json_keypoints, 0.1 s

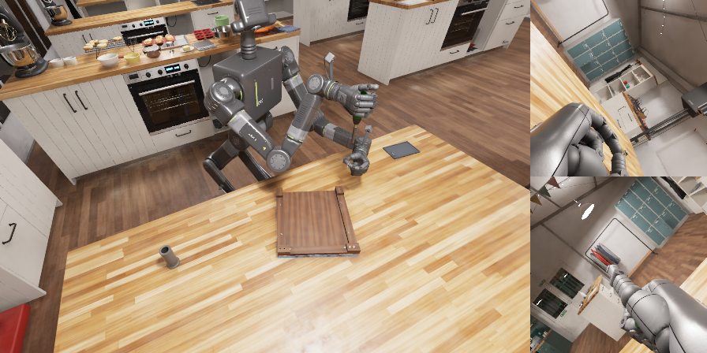R 573 -56 461, 91 42 -2, 42 -91 2, 0, tips 66 95 80, 22 42 71, 5 42 72, -11 39 71, -29 45 75. L 514 -90 179, -44 -88 18, -89 45 -1, 0, tips 18 -41 105, 19 -53 107, 7 -45 63, -10 -43 56, -22 -42 51. Base. Camera 724 -846 850, -46 56 -69, 81 58 -7
{"right": {"points": [464.6, -106.3, 462.5, 569.2, -46.7, 460.3, 577.6, -64.8, 460.8], "thumb": [65.6, 95.2, 79.6], "index": [22.0, 42.3, 71.3], "middle": [5.3, 41.8, 71.9], "ring": [-11.3, 39.4, 71.5], "little": [-28.7, 44.8, 74.6]}, "left": {"points": [567.4, 15.2, 157.3, 505.3, -85.6, 179.3, 523.1, -94.6, 179.4], "thumb": [18.3, -40.7, 105.4], "index": [19.0, -53.3, 107.3], "middle": [6.8, -44.9, 62.7], "ring": [-10.1, -42.6, 55.9], "little": [-21.7, -41.5, 50.6]}, "base": [0.0, 0.0, 0.000]}

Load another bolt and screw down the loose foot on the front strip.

{"right": {"points": [463.8, -102.5, 458.9, 570.6, -47.1, 456.6, 578.3, -65.5, 457.1], "thumb": [63.9, 95.6, 80.0], "index": [22.3, 43.5, 68.6], "middle": [5.6, 42.7, 68.1], "ring": [-11.4, 39.7, 68.6], "little": [-28.8, 45.0, 73.5]}, "left": {"points": [567.3, 15.2, 157.3, 504.9, -85.5, 179.4, 523.3, -94.7, 179.5], "thumb": [18.5, -46.7, 101.5], "index": [20.1, -48.9, 104.1], "ring": [-10.3, -42.7, 55.8], "little": [-21.2, -41.1, 51.3]}}
